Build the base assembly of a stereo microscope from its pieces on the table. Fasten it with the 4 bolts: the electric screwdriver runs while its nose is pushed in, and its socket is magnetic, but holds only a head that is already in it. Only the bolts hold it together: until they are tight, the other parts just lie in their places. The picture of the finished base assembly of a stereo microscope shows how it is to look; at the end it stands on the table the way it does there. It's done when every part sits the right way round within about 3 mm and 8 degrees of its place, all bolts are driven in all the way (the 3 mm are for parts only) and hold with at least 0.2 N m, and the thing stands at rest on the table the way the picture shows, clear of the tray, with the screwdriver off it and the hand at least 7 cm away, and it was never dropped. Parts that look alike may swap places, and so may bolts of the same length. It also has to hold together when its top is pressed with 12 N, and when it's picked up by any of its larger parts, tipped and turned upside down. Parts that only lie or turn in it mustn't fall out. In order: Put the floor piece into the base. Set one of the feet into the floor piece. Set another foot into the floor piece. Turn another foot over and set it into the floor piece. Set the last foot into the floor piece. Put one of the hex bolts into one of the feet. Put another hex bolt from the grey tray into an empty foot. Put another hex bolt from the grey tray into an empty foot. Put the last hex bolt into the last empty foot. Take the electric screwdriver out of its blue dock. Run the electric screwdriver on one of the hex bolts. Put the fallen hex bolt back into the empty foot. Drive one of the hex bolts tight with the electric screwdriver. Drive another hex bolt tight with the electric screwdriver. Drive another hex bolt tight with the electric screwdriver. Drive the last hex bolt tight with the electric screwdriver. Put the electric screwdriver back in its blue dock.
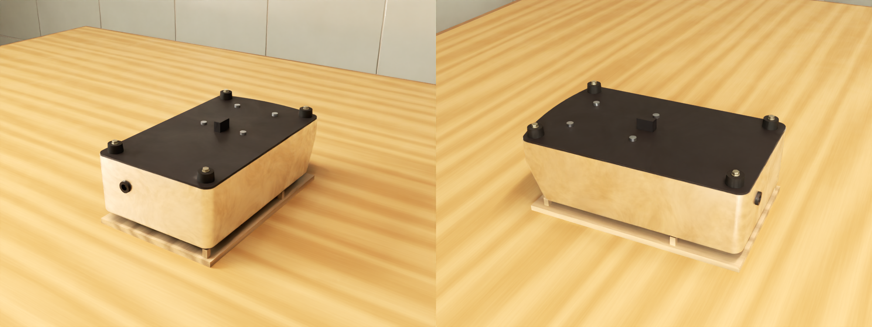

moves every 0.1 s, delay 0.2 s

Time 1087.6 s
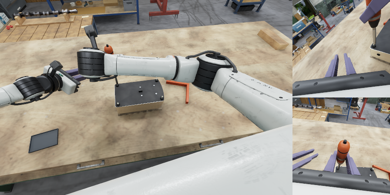C555 R463592364494563578600500508032e542560315 L428612370529551581581532450022e380547253 E484555

hold
hold
hold
hold
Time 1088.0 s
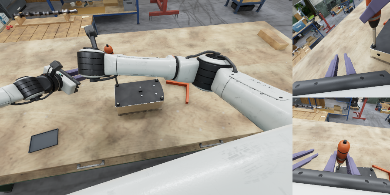C555 R463592364494563578600500508032e542560315 L428612370529551581581532450022e380547253 E484555

hold
hold
hold
hold
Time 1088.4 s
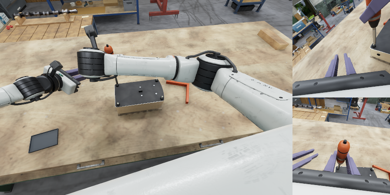C555 R463592364494563578600500508032e542560315 L428612370529551581581532450022e380547253 E484555

hold
hold
hold
hold
